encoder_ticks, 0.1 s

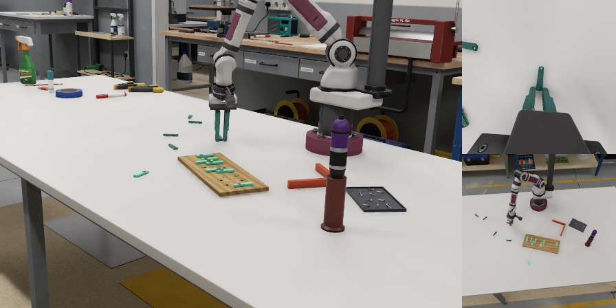R joints 45 39 121 -35 24 98, 214 -273 774, -9 -15 -98, -85 52 0, 13. Camera 1346 1030 1213, -64 -71 -27, -75 66 2
2562,2488,3426,1651,2317,3160,13

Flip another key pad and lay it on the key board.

2559,2469,3431,1664,2331,3141,11
